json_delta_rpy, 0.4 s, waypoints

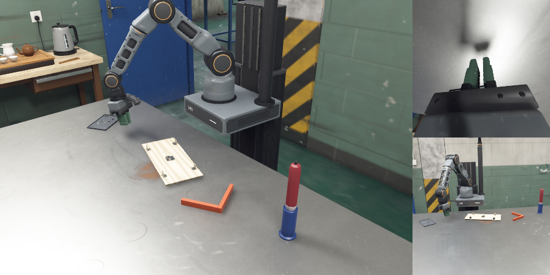R 455 -139 818, -10 14 -99, 82 57 0, 11. Base. Camera 964 1217 1477, -50 -73 -47, -82 57 -2

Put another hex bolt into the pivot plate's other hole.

{"arm": {"position": {"x": 6.4, "y": -54.6, "z": -5.2}, "rotation": {"roll": 1.2, "pitch": 1.0, "yaw": -30.9}}}
